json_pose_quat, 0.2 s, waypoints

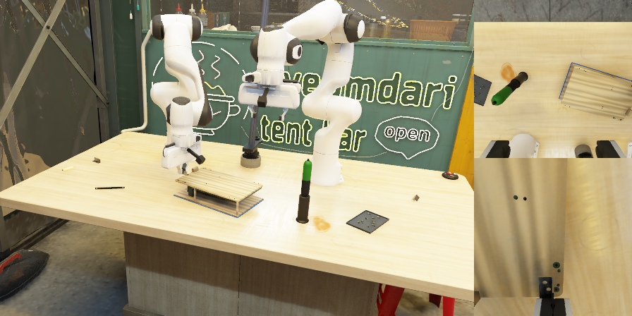R 449 -164 114, 1 0 -100, 96 -29 1, 1. L 520 184 389, 0 0 -100, 0 -100 0, 80. Camera 1814 463 717, -90 -27 -34, -29 96 3
{"right": {"position": [0.449, -0.164, 0.114], "rotation": [0.003, 0.803, 0.596, 0.002], "gripper": 0.001}, "left": {"position": [0.520, 0.184, 0.389], "rotation": [0.001, -1.000, 0.000, 0.002], "gripper": 0.080}}

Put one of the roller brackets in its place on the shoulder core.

{"right": {"position": [0.451, -0.165, 0.110], "gripper": 0.005}}
